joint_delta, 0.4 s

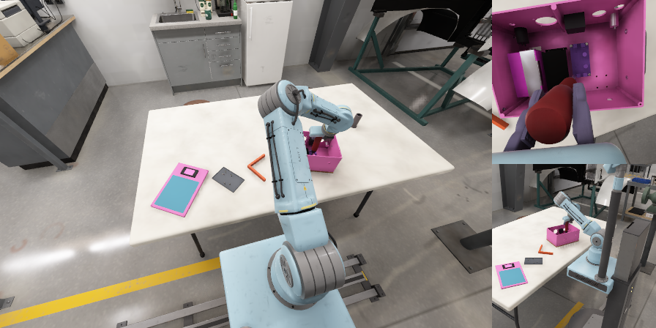R joints 1 61 -62 100 76 62 76, 557 -355 961, 41 -16 -90, -28 -96 4, 34. Torso joints 585. Base. Camera 13 166 1566, 61 -16 -78, -25 -97 0

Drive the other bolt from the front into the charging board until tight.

R500506501497499498503466
